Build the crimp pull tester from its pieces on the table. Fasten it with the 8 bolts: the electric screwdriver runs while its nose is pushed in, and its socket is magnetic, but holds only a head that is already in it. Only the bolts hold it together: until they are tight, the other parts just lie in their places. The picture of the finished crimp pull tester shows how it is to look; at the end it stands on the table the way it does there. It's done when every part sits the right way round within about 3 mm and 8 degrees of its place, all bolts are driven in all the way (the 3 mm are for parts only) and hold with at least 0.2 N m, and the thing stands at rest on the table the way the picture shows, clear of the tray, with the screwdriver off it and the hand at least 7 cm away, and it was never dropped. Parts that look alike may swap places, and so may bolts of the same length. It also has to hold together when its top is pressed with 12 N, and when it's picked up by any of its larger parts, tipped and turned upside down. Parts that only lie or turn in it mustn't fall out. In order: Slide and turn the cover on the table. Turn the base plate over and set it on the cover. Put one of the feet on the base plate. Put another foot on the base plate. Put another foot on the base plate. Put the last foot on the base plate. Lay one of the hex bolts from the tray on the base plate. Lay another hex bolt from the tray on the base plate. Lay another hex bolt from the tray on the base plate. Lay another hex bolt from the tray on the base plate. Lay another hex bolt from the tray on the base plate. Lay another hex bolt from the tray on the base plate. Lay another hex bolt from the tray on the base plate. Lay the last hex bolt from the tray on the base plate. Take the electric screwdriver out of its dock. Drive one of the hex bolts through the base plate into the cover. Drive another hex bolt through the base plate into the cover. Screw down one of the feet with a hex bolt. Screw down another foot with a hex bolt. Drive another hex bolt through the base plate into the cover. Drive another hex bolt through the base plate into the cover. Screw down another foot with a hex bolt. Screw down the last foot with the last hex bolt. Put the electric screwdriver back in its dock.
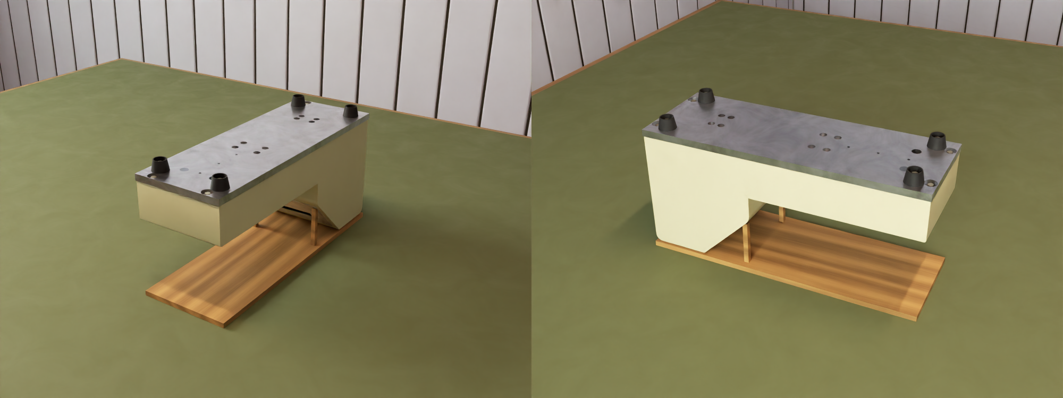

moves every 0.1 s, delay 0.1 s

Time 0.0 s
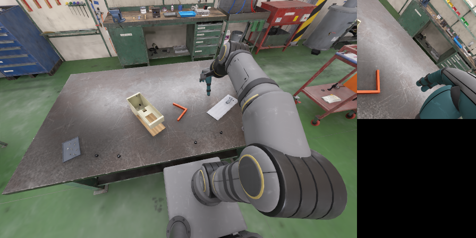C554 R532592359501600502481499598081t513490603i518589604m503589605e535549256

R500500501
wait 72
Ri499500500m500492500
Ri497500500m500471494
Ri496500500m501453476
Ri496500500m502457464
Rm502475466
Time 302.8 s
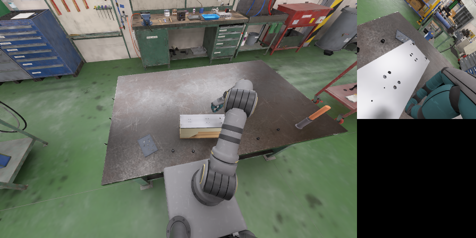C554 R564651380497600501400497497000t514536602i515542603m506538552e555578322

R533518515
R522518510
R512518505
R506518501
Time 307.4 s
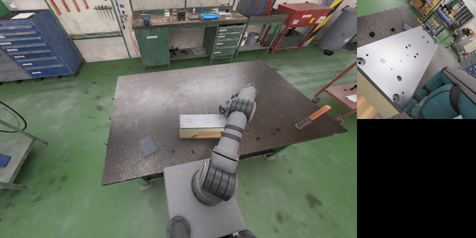C554 R576660382498600501400498497000t512536602i515541603m506538552e560587325

hold
R500500497
hold
hold
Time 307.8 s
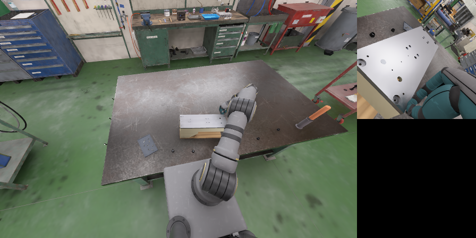C554 R576660381498600501400498497000t512536602i515541603m506538552e560587324

R499504498t502505498
hold
R500501499
hold
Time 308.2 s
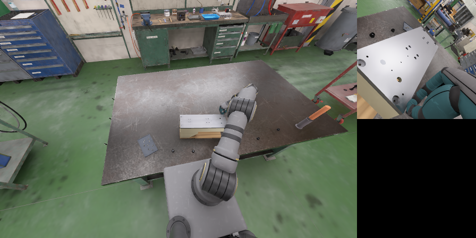C554 R576660381498600501400498497000t512536602i515540602m506538552e560586324

hold
R500503498
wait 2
R501500499
R500498502
R500495505
R499490506
R500500500
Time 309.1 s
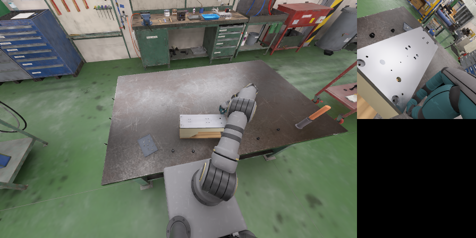C554 R576659382498600501400498497000t512536602i515540602m506538552e560587325

hold
hold
hold
hold
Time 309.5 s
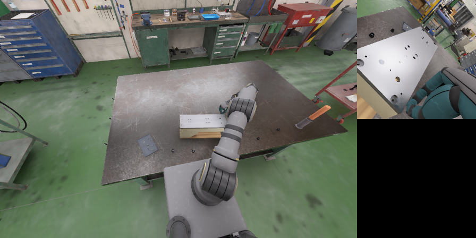C554 R576660382498600501400498497000t512536602i515541602m506538552e560587325

hold
R499494502
R499486504
R499484505
R499488504
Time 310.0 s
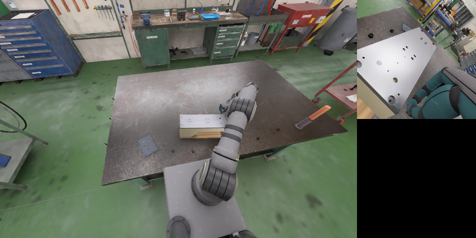C554 R576657382498600501400498497000t512536602i515541602m506538552e560587324

hold
hold
hold
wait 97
R500494500
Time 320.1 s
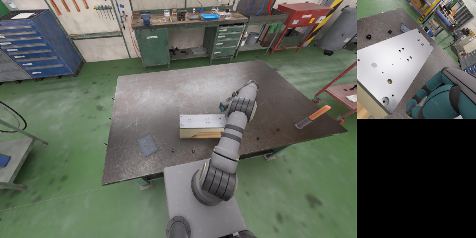C554 R576655383498600501400498497000t512536602i515541602m506538552e560586324

R501486500
R501479500
R501478500
R500483500
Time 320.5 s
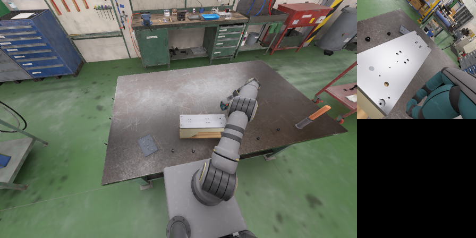C554 R576650383498600501400498497000t512536602i515541602m506538552e560584323

hold
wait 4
Rt502504499
Rt501499501i499505502m500500501
Rt501485504i498519505m500499503
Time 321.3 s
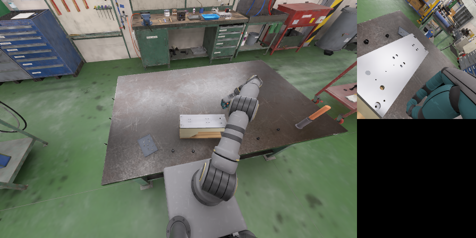C554 R576648383498600501400498497000t512536602i515541602m506538552e559583323

Rt499468504i497538504m500500505
Rt501463502i499536502m500498507
Rt501466497i500526498m499499507
Rt501479496i501516496m499500505
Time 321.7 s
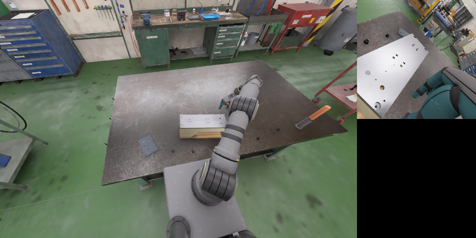C554 R576648383498600501400498497032t512511607i512573608m506537557e559584323

Rm500500503
Rm500500501
hold
hold
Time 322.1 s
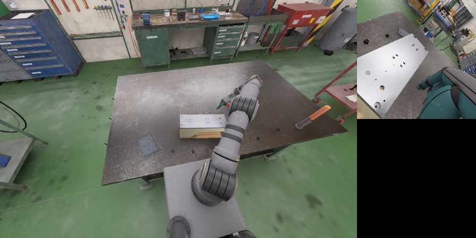C554 R576648383498600501400498497058t513490603i513585605m505536562e559584323

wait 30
Rt500502501i500502500
R506502497499505500500t500501500i500503499
R512505494499511500500t500502501i499501500
R519508490500517500500
R522510487500520500500t500502501i500498501
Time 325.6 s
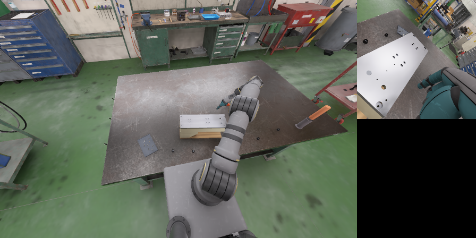C554 R578649382498600501400498504058t512491604i513588604m505536562e561582322

R524511486500522500500
R524512485500523500500t500503500i500498500
R524511486500524500500t500505501i500495501
R523511487500524499500t500511502i500489502m500500498
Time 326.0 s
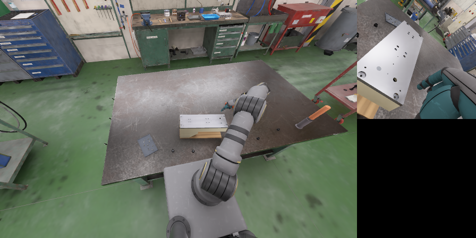C554 R586653377498600501404498528053t513494604i513584605m505536562e563578318

R523511487500524499500t501519502i501482502m500500497
R523511486500523500500t501516501
R524512486500523500500t501519500i501483500m500500497e503494493
R524512486500523500500t500512499i500489499m500500497
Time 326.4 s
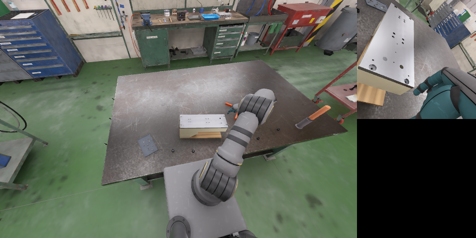C554 R593656373499600502413498550031t513509606i513568607m505536560e564576316

R524512487500523500500t500511498i500490498
R525512486500524500500t500503499i500498499m500500497
R525512486500524500500t501509497i501491498
R524512486500524499500t501511497i501490497m500500497
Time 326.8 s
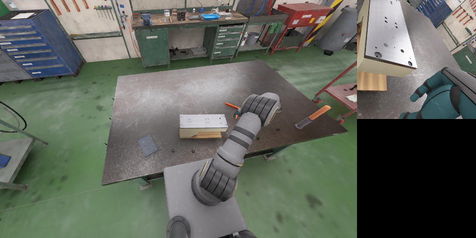C554 R601660369499600502429498571011t513522605i514556606m505536557e566575314

R523512487500523499500t501510497
R524512486500523499500t500505498m500500498
R524512486500523500500t500501500i501500500m500501498
R524512486500523500500t500499500i500501500
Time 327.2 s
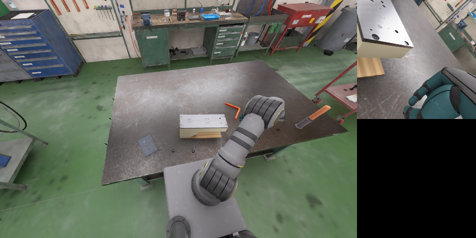C554 R609664364500600502451498587000t515532602i515547603m505536554e567574311

R524512486500523500500
R523511486500524500500m500501499
R524512486500524500500
R524511486500524500500
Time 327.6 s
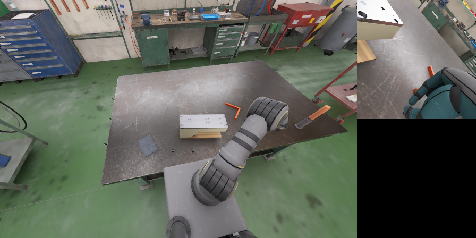C554 R617668359500600502475498597000t514531602i515548603m505538552e570574310

R524511486500523499500
R524511486500523499500
R524511487500523499500e503504501
R524511487500524500500
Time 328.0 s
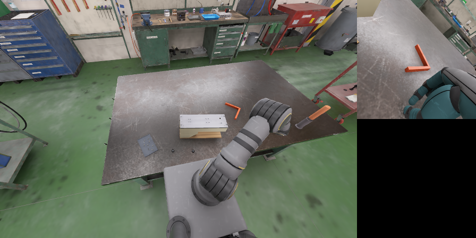C554 R624672355500600502502498600000t514531602i515548603m505538552e571574308

R524511487500524500500
R524512487500524500500
R524512487500523500500
R524513487499523499500
